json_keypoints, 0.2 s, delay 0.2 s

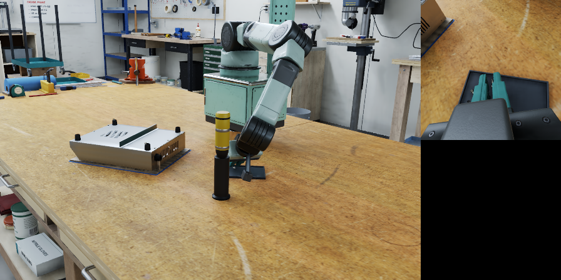R 277 255 789, -33 -72 -61, -91 41 0, 11. Camera 1094 1133 1217, -61 -74 -29, -78 63 1
{"arm": {"points": [316.0, 341.5, 863.0, 290.7, 248.8, 789.4, 262.6, 261.6, 789.4]}}

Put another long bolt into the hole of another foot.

{"arm": {"points": [315.7, 341.5, 856.5, 290.5, 248.8, 782.9, 262.4, 261.6, 782.9]}}
